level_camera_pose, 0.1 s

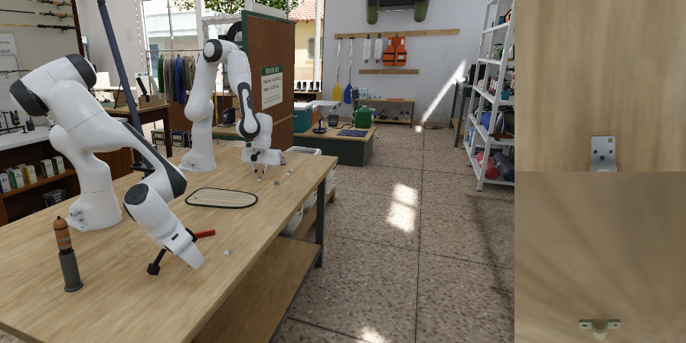R -215 578 912, 36 88 30, -64 0 77, 41. L 2 556 1672, -10 97 -24, -93 -1 38, 34. Camera 605, -1 32 95, 100 2 0
R446645478536588530436500577041 L501639668490597476407499538034

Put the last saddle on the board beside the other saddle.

R447641478535590524445500583041
